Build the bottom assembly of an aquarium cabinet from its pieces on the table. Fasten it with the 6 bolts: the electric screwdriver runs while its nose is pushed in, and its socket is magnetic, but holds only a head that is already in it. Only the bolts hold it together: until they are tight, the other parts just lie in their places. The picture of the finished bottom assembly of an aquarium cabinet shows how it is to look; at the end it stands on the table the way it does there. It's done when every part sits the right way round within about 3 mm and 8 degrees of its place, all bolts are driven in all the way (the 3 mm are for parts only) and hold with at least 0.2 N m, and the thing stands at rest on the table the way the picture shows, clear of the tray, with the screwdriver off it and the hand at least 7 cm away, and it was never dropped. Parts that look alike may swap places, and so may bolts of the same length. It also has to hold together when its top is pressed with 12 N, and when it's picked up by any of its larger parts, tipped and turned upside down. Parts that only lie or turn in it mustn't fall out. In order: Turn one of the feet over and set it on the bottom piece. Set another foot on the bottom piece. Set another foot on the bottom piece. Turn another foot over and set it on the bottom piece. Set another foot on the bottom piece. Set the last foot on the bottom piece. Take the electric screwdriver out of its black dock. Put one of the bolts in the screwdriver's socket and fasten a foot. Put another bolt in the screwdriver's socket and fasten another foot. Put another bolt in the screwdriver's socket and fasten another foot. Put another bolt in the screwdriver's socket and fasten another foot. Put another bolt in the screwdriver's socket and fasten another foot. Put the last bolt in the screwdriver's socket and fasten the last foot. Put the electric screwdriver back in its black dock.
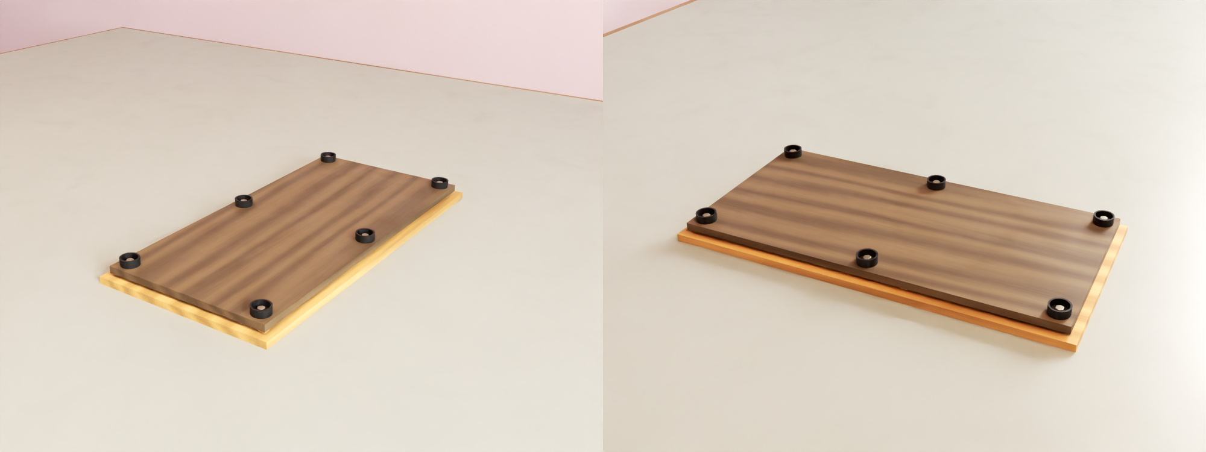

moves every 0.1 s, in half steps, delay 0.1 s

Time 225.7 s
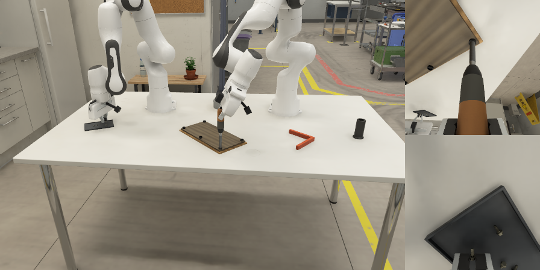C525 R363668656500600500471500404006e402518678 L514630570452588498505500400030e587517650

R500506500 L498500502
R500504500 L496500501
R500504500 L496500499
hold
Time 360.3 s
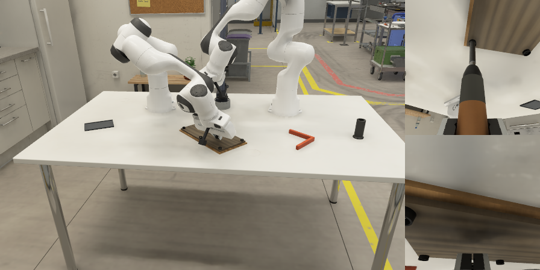C525 R514663589528589536421500561002e416560633 L497631648464588531433499426030e589509675

hold
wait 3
L500506500
L500508500
hold
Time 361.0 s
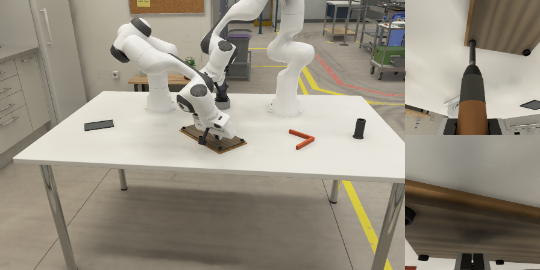C525 R514663589528589536421500561002e416560633 L497631648464588531433499426030e589509675

hold
hold
hold
hold
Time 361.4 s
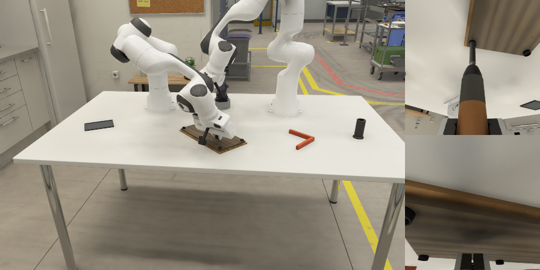C525 R514663589528589536421500561002e416560633 L497631648464588532433499426030e589509675

hold
hold
hold
hold
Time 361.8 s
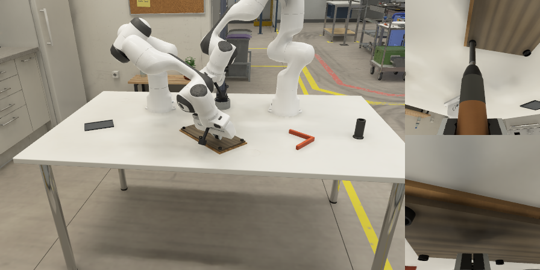C525 R514663589528589536421500561002e416560633 L497631648464588532433499426030e589509675

hold
hold
hold
hold
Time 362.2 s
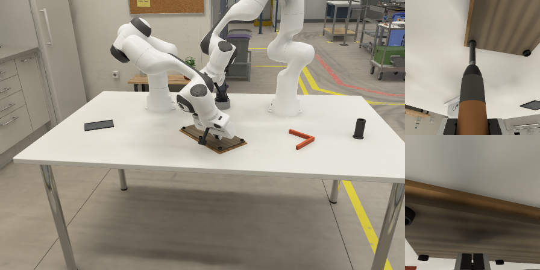C525 R514663589528589536421500561002e416560633 L497631648464588531433499426030e589509675

hold
hold
hold
R500502500
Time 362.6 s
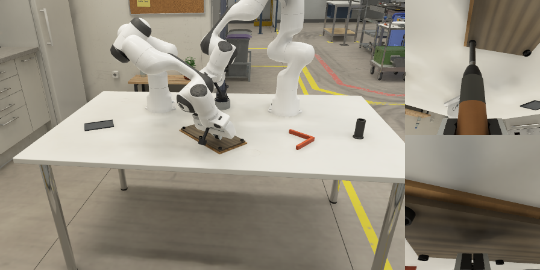C525 R514663589528589536421500561002e416560633 L497631648464588531433499426030e589509675

R500506500
R500510500 L500506500
R500510500 L500508500
R500508500 L500508500
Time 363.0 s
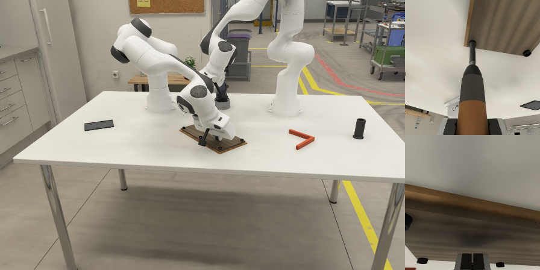C525 R514665589527589536421500561002e416560633 L497631648464588532433499426030e589509675

R500506500
R500504500
R500504498
hold
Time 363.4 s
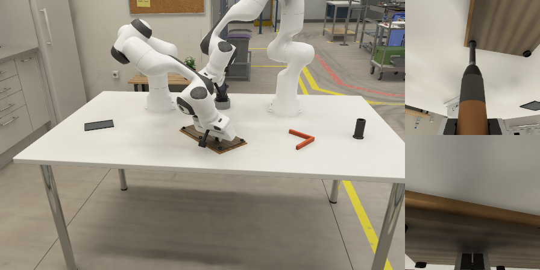C525 R514666589527589536421500561002e417561632 L497631647464588531434500425030e589509675

R500502500
R500502500
L500504502
R500504500 L500500502
hold
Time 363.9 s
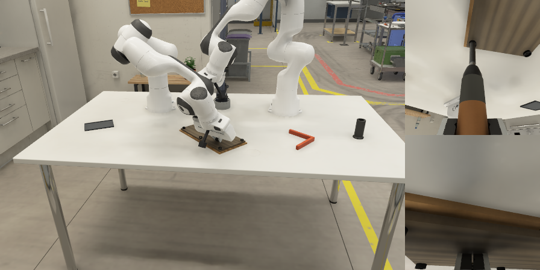C525 R514666588528589536421500561002e417561632 L497631648464588531433499426030e589509675

R500506500 L502502500
R500510500
R500514502 L500502500
R498514502 L500496500
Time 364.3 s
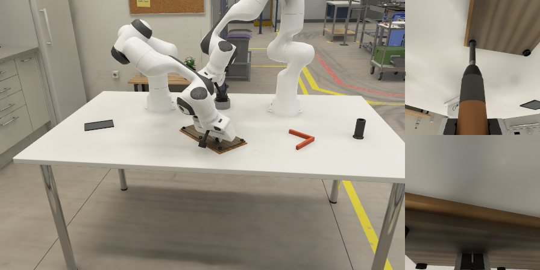C525 R514666588527589536421500561002e417561632 L497631648464588531433499426030e589509675

L500488500
L500478500
L500470500
L500480498
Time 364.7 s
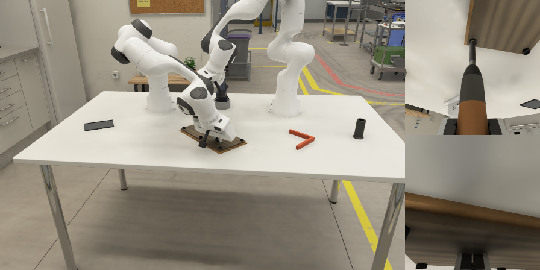C525 R514666588528589536421500561002e417561632 L497629648464588531433499426030e590509677

L500490500
hold
hold
hold
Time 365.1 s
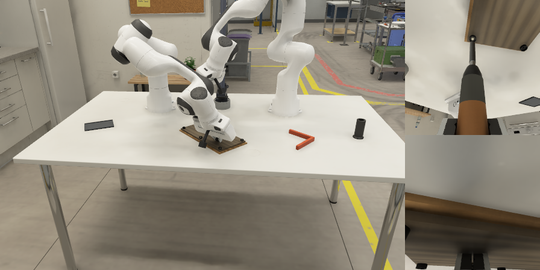C525 R514666588528589536421500561002e417561632 L497626648464588531433499426030e592508678

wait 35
R498506502e495510497
R496490503
R490464502502506498500
R482430499502514491500
R469420500505522485500 L500492498
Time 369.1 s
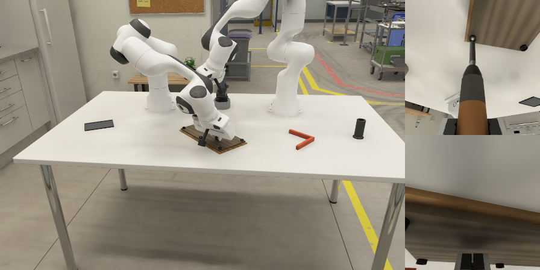C525 R513663589529589535422500562002e415560633 L497626648464588531433499426030e592508678

R460426501508528480500 L500478498
R456442502510532478500 L501462486500494500500
R453456501510532478500 L503452463500482498500
R455470500512530477500 L507450442499472496500
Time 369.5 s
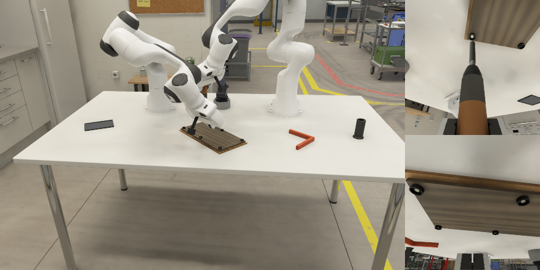C525 R506648589546583531436507576002e400553641 L497622647464588531434499425030e594507680

R455478500512530475500 L508456433497468496500
R454486503514530475500 L507462429497466496500
R453490501514528475500 L509464427497464496500
R455494500516526477500 L509464427498464498500
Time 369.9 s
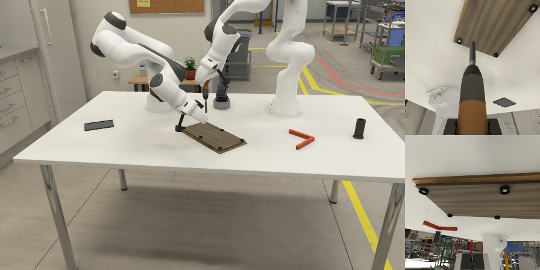C525 R496643589565572525456509589002e385556649 L498613633460589521453500412030e598507683

R455498500516526477500 L507464429498464498500
R464502501516526475500 L509466429498464500500
R480506504516526475500 L509464429498464500500
R512508508514520479500 L509464427498464502500
